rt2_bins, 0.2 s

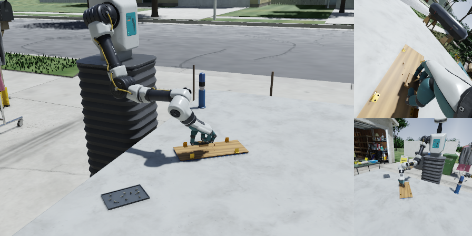R 535 -215 41, -1 7 -100, 82 57 3, 22, tips 16 22 106, 17 72 107, 6 45 63, -10 43 56, -22 42 51. Base. Camera 1028 -1511 692, -40 84 -35, 91 42 -1

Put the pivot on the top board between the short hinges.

0 140 148 121 128 128 137 238 128 128 128 128 128 128 128 128 128 128 128 128 128 128 128 128 128 128
